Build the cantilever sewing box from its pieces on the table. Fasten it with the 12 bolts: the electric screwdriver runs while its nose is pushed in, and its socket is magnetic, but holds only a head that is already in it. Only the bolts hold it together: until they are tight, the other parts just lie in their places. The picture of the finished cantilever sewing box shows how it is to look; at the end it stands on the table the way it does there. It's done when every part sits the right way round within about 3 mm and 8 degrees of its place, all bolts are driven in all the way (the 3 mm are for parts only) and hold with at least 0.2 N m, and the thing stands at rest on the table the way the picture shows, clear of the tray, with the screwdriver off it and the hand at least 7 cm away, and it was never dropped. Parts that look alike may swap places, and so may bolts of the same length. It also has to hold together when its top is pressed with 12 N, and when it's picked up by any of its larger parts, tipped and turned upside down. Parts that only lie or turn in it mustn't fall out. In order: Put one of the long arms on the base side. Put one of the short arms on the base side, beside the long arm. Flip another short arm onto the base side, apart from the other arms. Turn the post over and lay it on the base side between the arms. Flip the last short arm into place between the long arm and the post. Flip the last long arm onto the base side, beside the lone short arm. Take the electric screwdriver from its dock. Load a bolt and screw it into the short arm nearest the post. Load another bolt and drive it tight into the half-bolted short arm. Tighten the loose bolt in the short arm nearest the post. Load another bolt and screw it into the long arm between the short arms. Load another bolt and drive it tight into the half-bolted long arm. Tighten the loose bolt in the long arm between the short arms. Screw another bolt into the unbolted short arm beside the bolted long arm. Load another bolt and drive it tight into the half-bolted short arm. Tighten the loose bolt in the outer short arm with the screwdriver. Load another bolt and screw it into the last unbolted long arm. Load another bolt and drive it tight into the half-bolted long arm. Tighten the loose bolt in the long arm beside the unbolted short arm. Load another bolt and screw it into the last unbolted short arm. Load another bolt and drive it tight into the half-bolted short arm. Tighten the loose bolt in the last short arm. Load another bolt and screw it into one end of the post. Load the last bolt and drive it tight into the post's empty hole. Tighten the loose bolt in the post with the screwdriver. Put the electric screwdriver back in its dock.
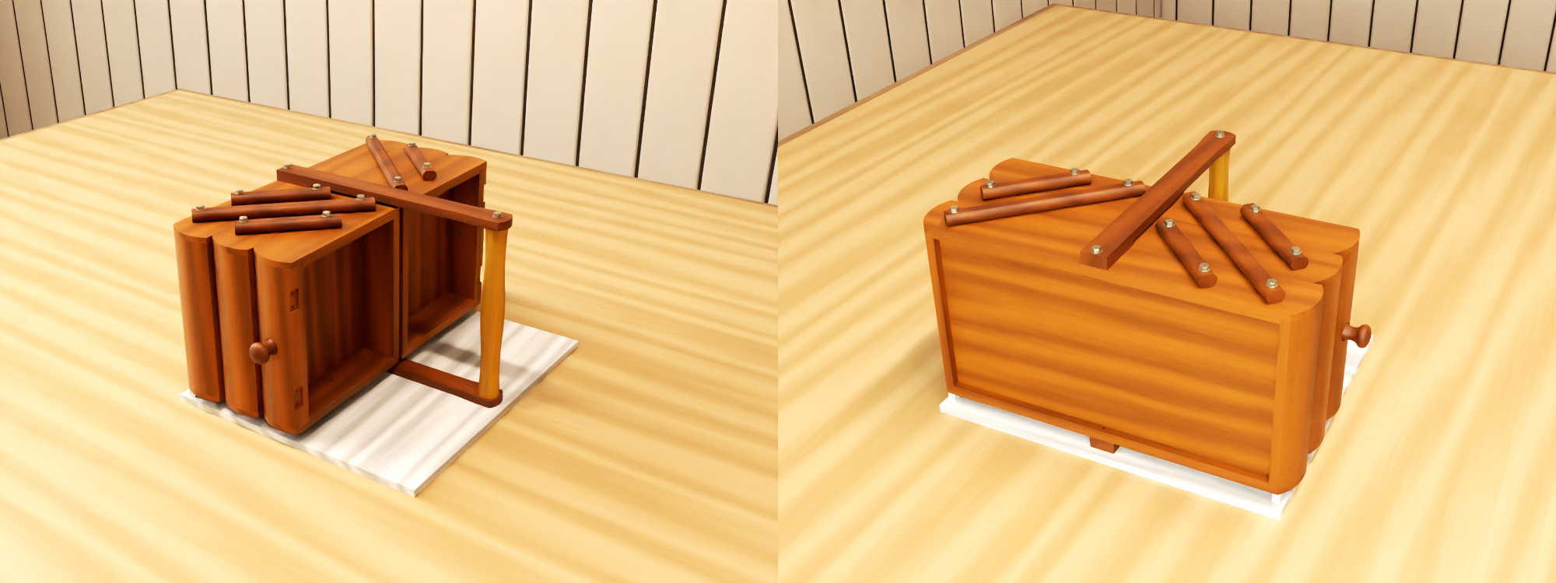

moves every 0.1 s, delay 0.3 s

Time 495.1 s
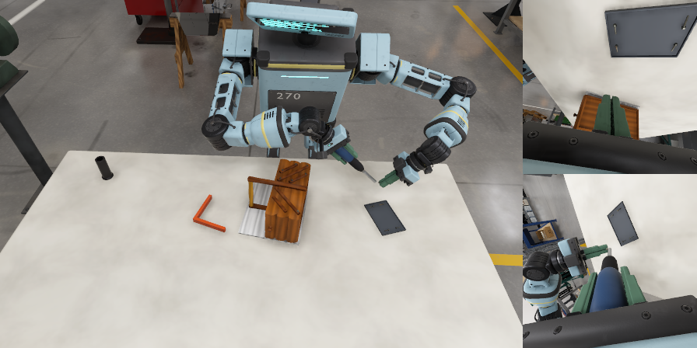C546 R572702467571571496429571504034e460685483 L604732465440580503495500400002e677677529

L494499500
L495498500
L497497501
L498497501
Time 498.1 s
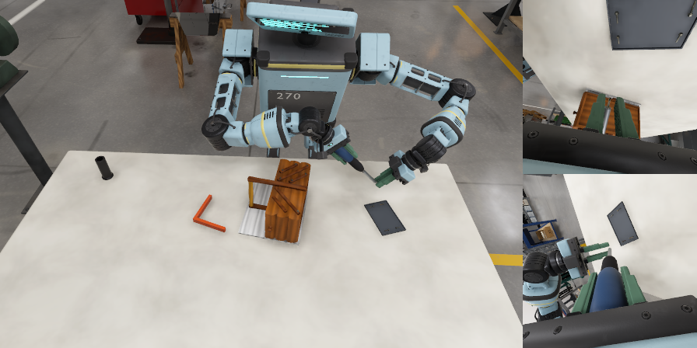C546 R572702467571571496429571504034e460685483 L600730465440580503495500400013e676678527

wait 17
L501499500
L504497500
R496496500 L509497498
R490490500 L515501495500499498500
R481483499500500503500 L519507490501497494500
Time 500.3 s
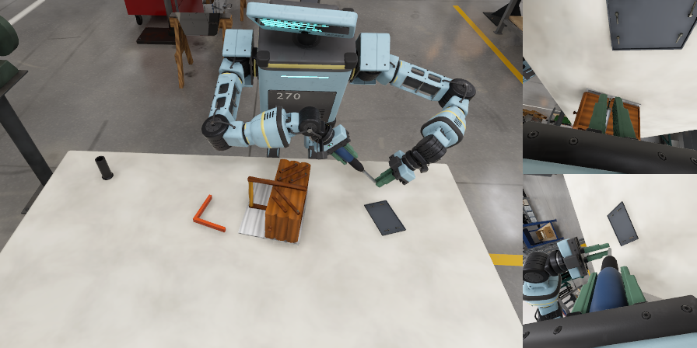C546 R572702467571571496429571504034e460685483 L600730465440580503495500400011e676678527

R473478498500500507500 L520513485503495489500
R466476496500500511500 L519516482503494485500
R460475493501500514500e485464498 L517517481503493483500
R458475492501500517500 L516516482503493483504
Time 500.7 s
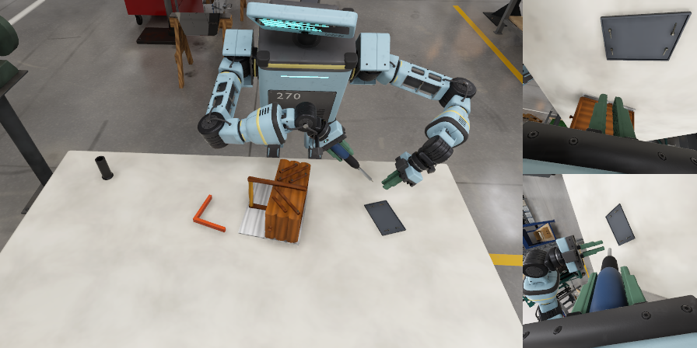C546 R566697467568573496427568504034e457682483 L607732462445583502498501400011e677677528

R458477492501500518500 L515515483502492483500
R459480491501500518500 L514516485501492483500
R459481490500500518500 L514515484501492484497
R458482490500500518500 L514516483501492484500
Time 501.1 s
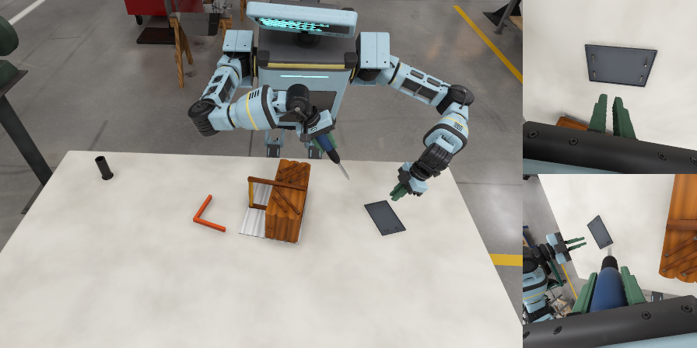C546 R549687464550586497414550505034e451668482 L615739454466594502509505401015e673680521

R456481489501500518500 L515519482500492484500
R457483489501500517500e493470506 L513521484499494486500
R459486489501500515500e489466509 L509521489499496491500
R464492490500500512500e488469510 L505516494500498496500e495504494
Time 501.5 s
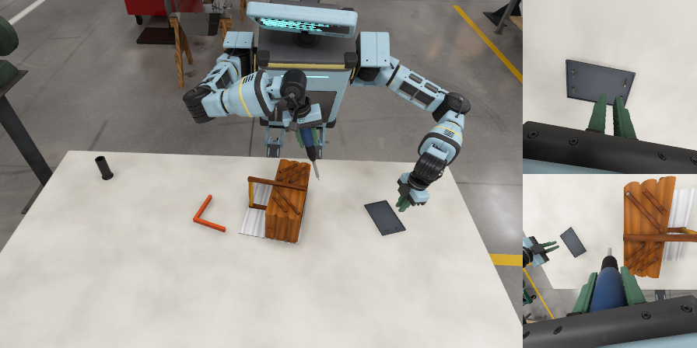C546 R531679460525597498403525505034e449656482 L621746447489599501522503403012e668684513

R470499492500500509500e488479509
R479504494500500506500e491484508 Le500498500
R486511496501500504500
R493510498500500502500e496497503
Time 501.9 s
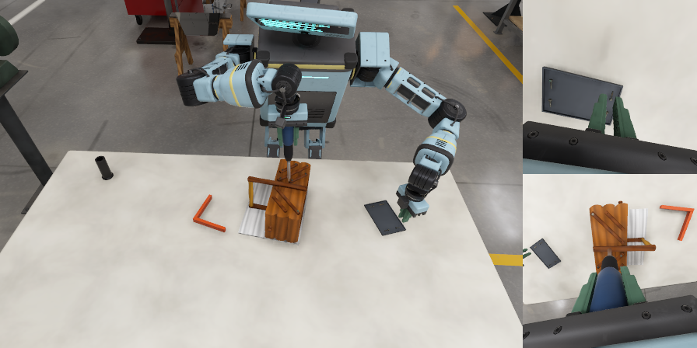C546 R515675456505600499400505505034e445643486 L624754443500600500528500404012e664687508

R497515499 Le500502500
R500507499e498502500
hold
hold
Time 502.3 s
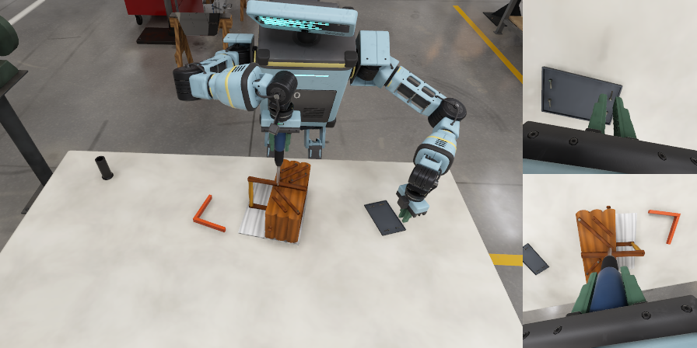C546 R510679454500600500400500505034e442640488 L624753442500600500527500404012e663686508

hold
hold
hold
hold
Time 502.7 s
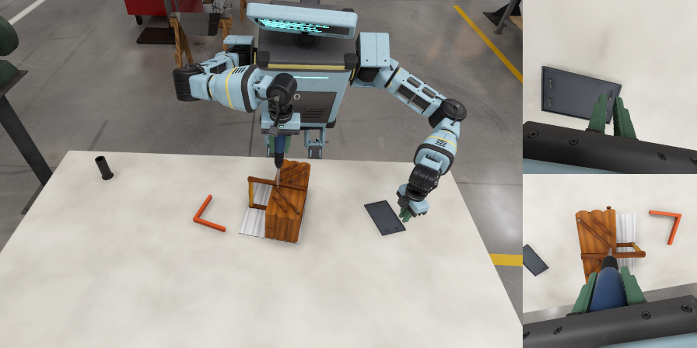C546 R510681454500600500400500505034e441641488 L624753443500600500527500404012e664687508

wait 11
R499501501
R499503501
R500503501
R500502502
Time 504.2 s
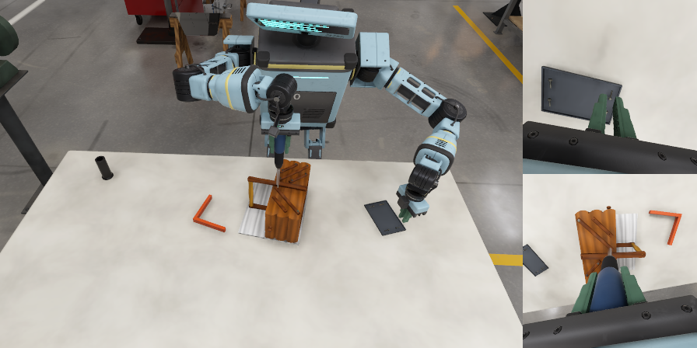C546 R510681454500600500400500505034e441641488 L624754443500600500527500404012e664687508

R500502501
hold
R500501500
hold
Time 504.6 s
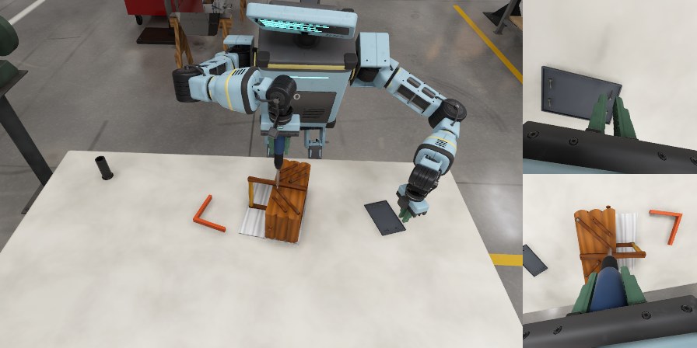C546 R509683455500600500400500505034e441642488 L624754443500600500527500404012e664687508

R500500500
R500500500
R500501500
hold
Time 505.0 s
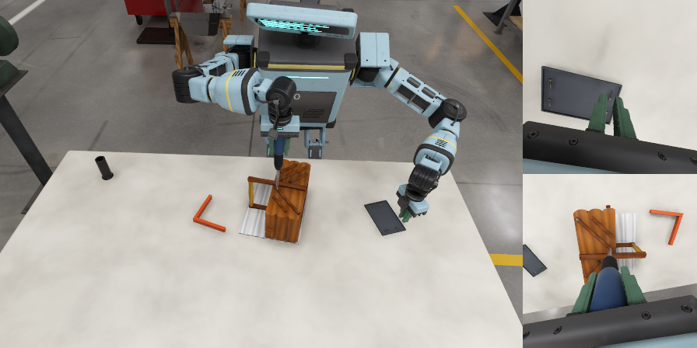C546 R509684455500600500400500505034e441642488 L624754443500600500527500404012e664687508

R500499500
hold
hold
hold
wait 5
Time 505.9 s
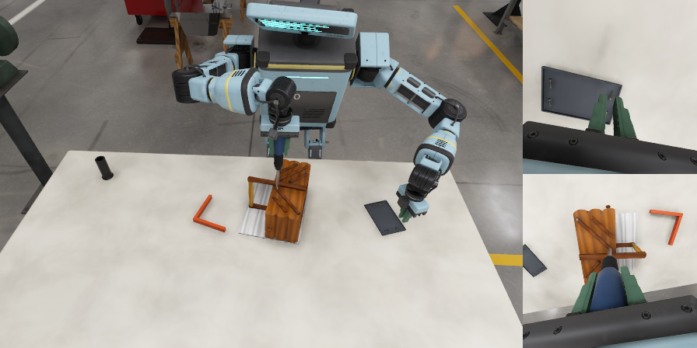C546 R509684455500600500400500505034e441642488 L624754443500600500527500404012e664687508

hold
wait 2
R501500501
R502500502
hold
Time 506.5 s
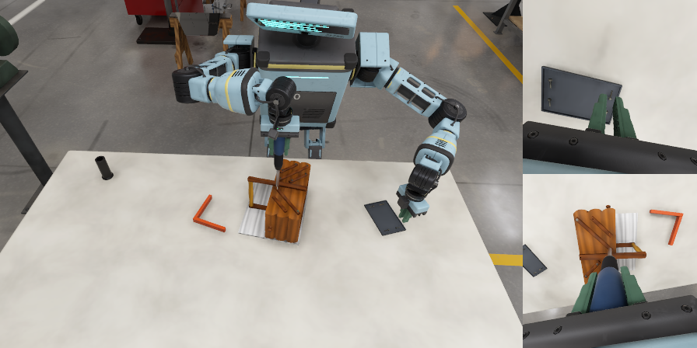C546 R509684455500600500400500505034e441642488 L624754443500600500527500404012e664687508

R501500501
hold
R498499500
R497500499
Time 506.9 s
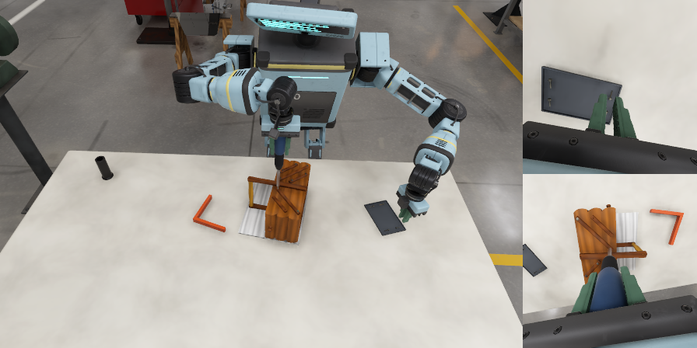C546 R510684455500600500400500505034e441642488 L624754443500600500527500404012e664687508

R497500499
R500500499
R502500499
R503500500
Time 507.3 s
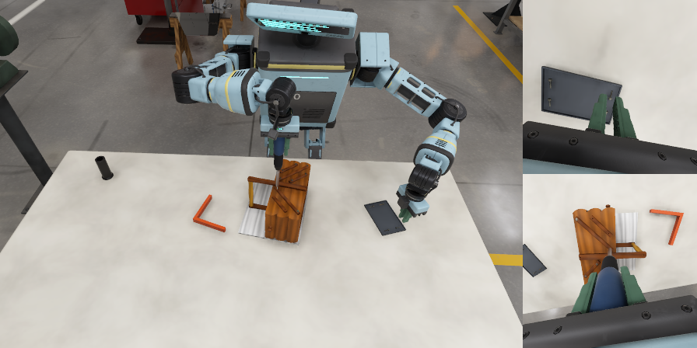C546 R509684455500600500400500505034e440642488 L624754443500600500527500404012e664687508

R503500500
R501500500
R499500500
R498500501
